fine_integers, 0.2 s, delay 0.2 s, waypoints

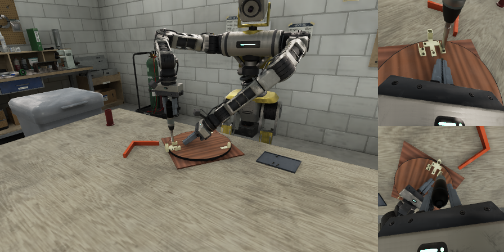R 519 -204 183, -2 -1 -100, 3 -100 1, 31. L 489 -153 34, 35 -70 -62, -90 -44 -1, 2. Base. Camera 1280 328 481, -80 -47 -37, -49 87 -4
51893,-20428,18294,31309,392,-314,3092,48878,-15251,3427,20992,-13198,10196,161,0,0,0

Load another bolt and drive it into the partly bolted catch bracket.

52079,-20406,18389,31360,389,-209,2931,48805,-15158,1554,21231,-13306,9858,0,3,0,-2
